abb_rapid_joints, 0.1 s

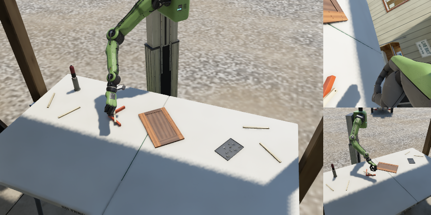R joints -18 56 63 -14 38, 345 -690 113, 2 -52 -85, 96 -22 15, 0, tips 17 40 106, 19 52 108, 7 44 69, -10 42 61. Torso joints 837. Base. Camera 1535 -1072 1197, -64 41 -65, 55 84 -1
MoveAbsJ [-18.1,55.5,62.8,-14.4,37.7], vmax, fine, tool0;
g_MoveTo 0.0;
Set_thumb [17.5,39.7,106.0];
Set_index [19.0,52.3,107.8];
Set_middle [6.8,43.9,68.5];
Set_ring [-10.3,41.6,60.6];
Set_torso [837.1];
Set_base [0.0,0.0,0.0];

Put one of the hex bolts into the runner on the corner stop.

MoveAbsJ [-18.0,55.6,62.6,-13.9,37.4], vmax, fine, tool0;
Set_thumb [17.6,41.0,104.6];
Set_index [19.4,51.1,106.4];
Set_middle [6.7,43.9,68.4];
Set_ring [-10.3,41.6,60.5];
Set_base [-9.9,0.1,-1.4];
